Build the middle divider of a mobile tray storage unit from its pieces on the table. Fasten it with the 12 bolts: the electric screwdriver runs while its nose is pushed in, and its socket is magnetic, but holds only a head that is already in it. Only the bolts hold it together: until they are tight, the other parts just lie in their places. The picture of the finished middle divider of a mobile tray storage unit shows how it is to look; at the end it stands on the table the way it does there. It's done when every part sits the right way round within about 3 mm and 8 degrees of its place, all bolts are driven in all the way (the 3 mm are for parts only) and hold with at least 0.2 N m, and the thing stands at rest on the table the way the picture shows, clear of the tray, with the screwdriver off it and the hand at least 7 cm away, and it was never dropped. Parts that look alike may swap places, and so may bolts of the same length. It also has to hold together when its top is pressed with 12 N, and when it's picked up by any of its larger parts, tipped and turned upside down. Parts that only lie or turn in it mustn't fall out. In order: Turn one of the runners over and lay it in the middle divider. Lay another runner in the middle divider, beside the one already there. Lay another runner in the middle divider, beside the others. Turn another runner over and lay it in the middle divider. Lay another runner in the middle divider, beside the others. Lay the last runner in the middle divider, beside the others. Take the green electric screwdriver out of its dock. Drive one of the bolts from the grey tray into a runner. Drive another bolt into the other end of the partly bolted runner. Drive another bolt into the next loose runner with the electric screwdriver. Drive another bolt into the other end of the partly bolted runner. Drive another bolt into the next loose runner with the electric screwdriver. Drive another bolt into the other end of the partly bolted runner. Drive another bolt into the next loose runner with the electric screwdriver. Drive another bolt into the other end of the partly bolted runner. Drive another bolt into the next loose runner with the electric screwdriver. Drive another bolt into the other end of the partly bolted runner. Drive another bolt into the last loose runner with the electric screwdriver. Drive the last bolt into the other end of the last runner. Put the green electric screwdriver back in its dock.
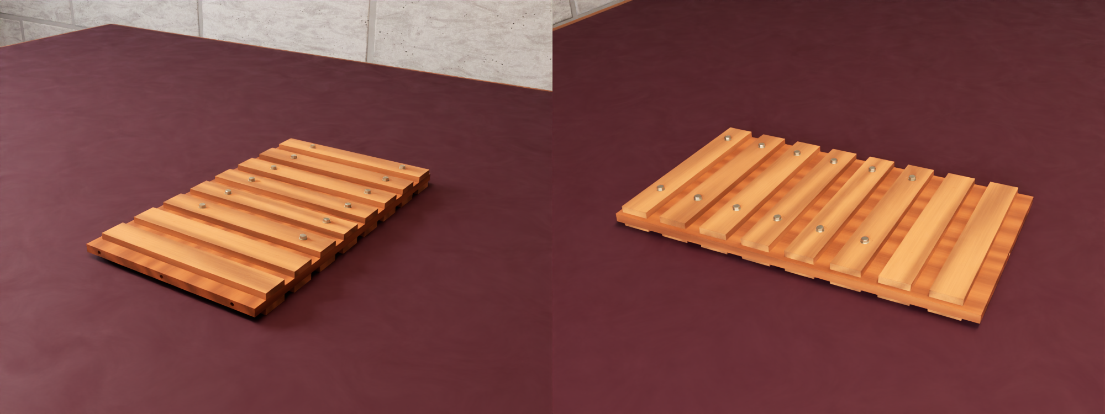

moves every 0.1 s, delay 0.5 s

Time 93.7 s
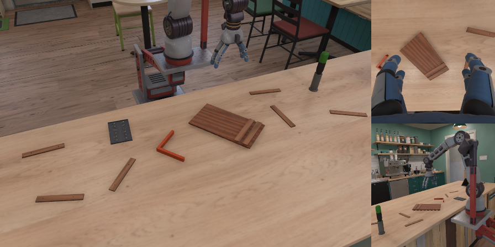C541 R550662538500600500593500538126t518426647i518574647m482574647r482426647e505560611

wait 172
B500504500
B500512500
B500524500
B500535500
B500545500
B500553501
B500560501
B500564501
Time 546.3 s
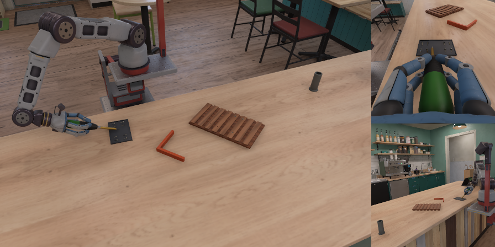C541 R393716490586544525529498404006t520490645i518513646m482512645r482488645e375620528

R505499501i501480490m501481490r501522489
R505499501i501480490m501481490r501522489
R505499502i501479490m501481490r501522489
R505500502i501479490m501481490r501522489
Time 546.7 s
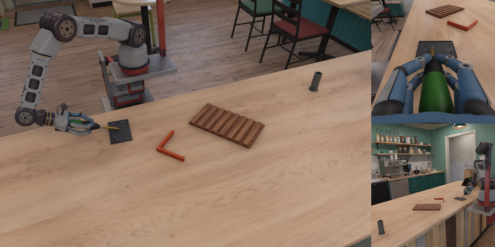C541 R395716491586544525529498404006t520490645i518513646m482512645r482488645e377619528

R506500501i501479490m501481490r501522489
R506500501i501479490m501481490r501522489
R505499502i501479490m501481490r501522489
R505499502i501479490m501481490r501522489
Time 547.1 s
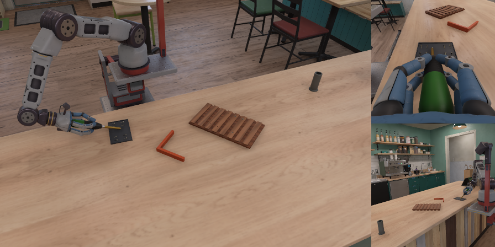C541 R398716491586544525529498404006t520490645i518513646m482512645r482489645e378618528

R505499501i501479490m501481490r501522489
R504500501i501480490m501481490r501522489
R503500501i501480490m501481490r501522489
R503499501i501479491m501481491r501522489
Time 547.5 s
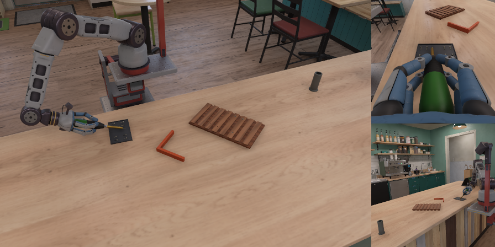C541 R400716492586544525529498404006t521490645i518513646m482512645r482489645e379617528

R503499501i501479491m501481491r501522489
R502499501i501479491m501481491r501522489
R502500501i501479490m501481490r501522489
R502500501i501479490m501481490r501522489
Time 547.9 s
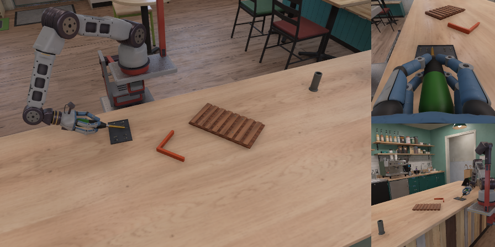C541 R402716492586544525529498404006t521490645i518513646m482512645r482489645e380616528

R502499501i501479490m501481490r501522489
R500499500i501479490m501481490r501522489
Ri501479491m501481491r501522489
Ri501480491m501481491r501522489
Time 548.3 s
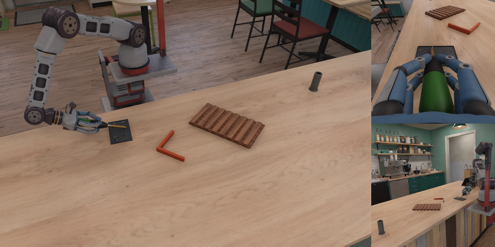C541 R403716493586544525529498404006t521490645i518513646m482512645r482489645e380615528

Ri501479490m501481490r501522489
R500500500i501479490m501481490r501522489
Ri501479490m501481490r501522489
Ri501479490m501481490r501522489
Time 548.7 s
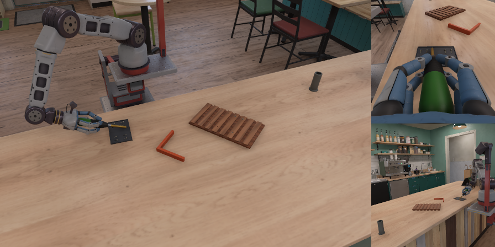C541 R404716493586544525529498404006t521490645i518513646m482512645r482489645e381615528

R500498500i501479491m501481490r501522489
R501497500i501480491m501481490r501522489
R501496501i501480491m501481490r501522489
R500496500i501479490m501481490r501522489
R499496500i501479490m501480490r501521489
R497497499i501479490m501480490r501521489
R493497498i501480490m501480490r501522489
R490499497i501480490m501480490r501521489
